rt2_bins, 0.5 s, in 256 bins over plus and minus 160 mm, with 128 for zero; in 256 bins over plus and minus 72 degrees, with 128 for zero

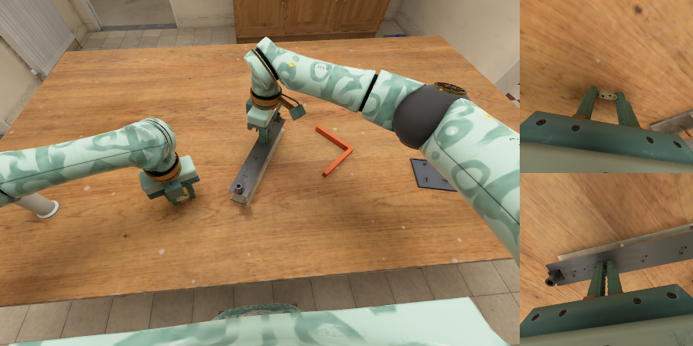R 577 -54 63, -1 0 -100, -88 47 1, 6. L 437 168 14, -1 0 -100, 36 -93 0, 35. Base. Camera 172 -6 515, 54 -5 -84, -8 -100 0

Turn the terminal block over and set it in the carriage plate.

0 128 128 126 128 128 128 206 128 128 131 128 128 128 254 128 128 128
